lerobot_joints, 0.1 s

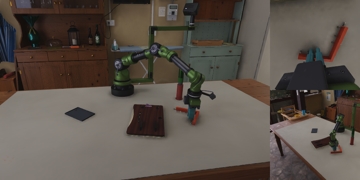R joints -46 62 -25 55 4 88 98, 447 330 25, -13 3 -99, -97 20 13, 10. Camera 1257 -93 507, -92 14 -36, 15 99 0
{"j1.pos": -45.6, "j2.pos": 62.3, "j3.pos": -25.5, "j4.pos": 54.9, "j5.pos": 3.7, "j6.pos": 88.0, "j7.pos": 97.9, "grip.pos": 11}

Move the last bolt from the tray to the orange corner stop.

{"j1.pos": -44.9, "j2.pos": 62.0, "j3.pos": -23.9, "j4.pos": 54.9, "j5.pos": 2.4, "j6.pos": 87.5, "j7.pos": 98.6, "grip.pos": 11}
